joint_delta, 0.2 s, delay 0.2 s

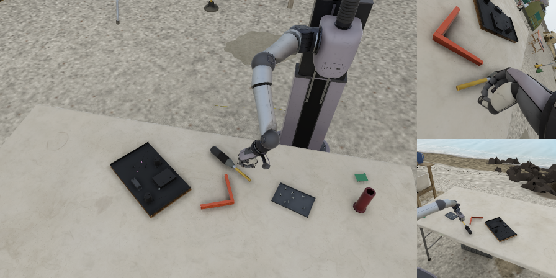R joints 101 32 44 65 95 75 -56, 567 -289 52, -4 17 -98, -8 -98 -17, 0, tips 15 34 90, 16 45 91, 5 37 57, -9 34 51. Torso joints 741. Base. Camera 1355 -264 1125, -64 -15 -76, -22 98 -1

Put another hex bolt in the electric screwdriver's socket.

R488495515468470427303500t500501500i500499500m500500500r500500500 B500500500
